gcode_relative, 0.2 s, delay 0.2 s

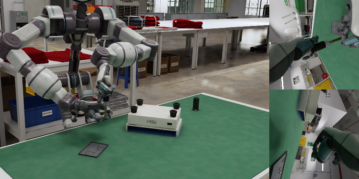R 829 -142 125, 97 5 -22, 1 97 25, 0, tips 24 50 133, 28 66 135, 9 55 84. L 886 -103 270, 70 51 -51, -49 85 18, 0, tips 83 -118 98, 31 -61 105, 7 -57 94. Base. Camera 2297 -789 715, -84 47 -26, 48 88 3

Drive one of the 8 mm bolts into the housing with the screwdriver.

T1 G91 G1 X0.0 Y0.0 Z0.0 A0.0 B0.0 C0.0 S0.6
T2 G91 G1 X-2.0 Y-0.4 Z3.9 A0.1 B-0.7 C0.0 S0.0
